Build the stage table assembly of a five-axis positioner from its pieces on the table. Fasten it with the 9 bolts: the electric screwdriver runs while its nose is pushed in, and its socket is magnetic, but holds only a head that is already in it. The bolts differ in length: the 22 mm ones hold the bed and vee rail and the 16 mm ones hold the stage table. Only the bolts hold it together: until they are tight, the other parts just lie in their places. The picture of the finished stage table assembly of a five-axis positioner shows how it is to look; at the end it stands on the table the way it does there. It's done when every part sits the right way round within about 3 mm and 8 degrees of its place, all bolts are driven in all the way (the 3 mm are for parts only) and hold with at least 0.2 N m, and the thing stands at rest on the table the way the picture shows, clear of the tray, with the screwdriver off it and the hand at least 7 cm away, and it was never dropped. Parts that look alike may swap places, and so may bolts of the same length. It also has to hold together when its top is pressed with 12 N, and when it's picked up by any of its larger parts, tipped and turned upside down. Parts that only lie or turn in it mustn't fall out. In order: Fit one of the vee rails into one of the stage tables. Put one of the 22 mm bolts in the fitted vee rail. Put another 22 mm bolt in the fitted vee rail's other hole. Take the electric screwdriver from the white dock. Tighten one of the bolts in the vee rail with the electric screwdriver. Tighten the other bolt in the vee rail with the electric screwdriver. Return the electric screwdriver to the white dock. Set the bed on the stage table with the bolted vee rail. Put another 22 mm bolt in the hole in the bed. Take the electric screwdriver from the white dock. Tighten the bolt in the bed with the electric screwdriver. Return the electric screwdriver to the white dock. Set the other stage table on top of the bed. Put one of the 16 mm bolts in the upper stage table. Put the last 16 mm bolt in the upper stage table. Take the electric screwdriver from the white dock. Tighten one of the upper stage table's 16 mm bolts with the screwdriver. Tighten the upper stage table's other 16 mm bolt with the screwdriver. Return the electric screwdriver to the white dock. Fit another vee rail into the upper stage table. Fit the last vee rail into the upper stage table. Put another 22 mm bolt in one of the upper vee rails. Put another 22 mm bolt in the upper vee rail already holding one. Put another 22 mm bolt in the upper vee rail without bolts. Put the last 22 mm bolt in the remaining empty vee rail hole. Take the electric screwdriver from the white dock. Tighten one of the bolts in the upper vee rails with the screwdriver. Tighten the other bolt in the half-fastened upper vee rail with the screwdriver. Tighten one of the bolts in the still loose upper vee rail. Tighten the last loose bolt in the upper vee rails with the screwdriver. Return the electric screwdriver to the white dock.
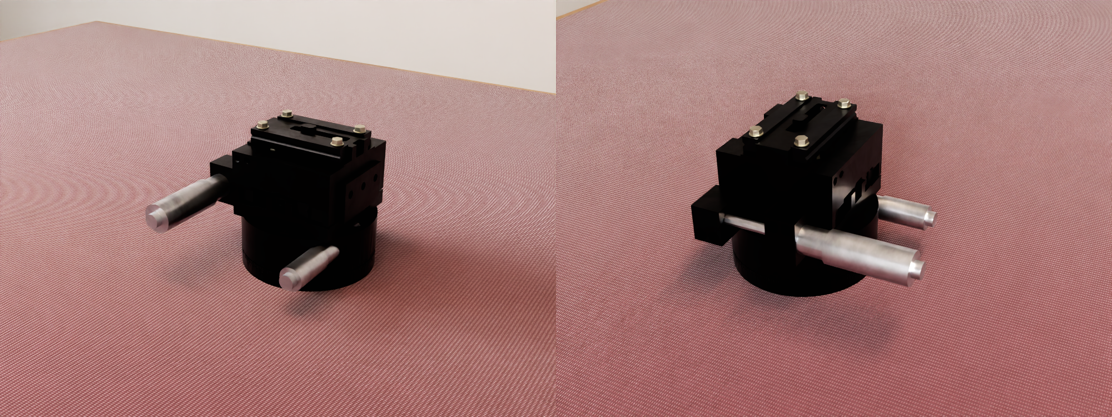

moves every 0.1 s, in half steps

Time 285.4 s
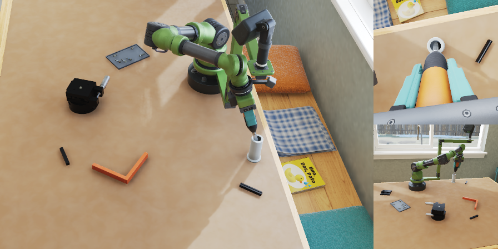C545 R563799556529595504514500401036e489757605

R513522501499500513500
R511518502499500513500
R511514502498502511500
R511512502497500514500
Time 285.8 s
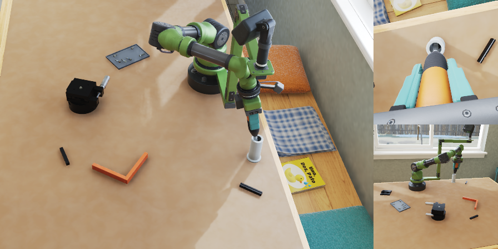C545 R566803556522598503513500401036e493755602

R513510501498500516500
R516510502498500516500
R517508503497500517500
R517508503497500517500
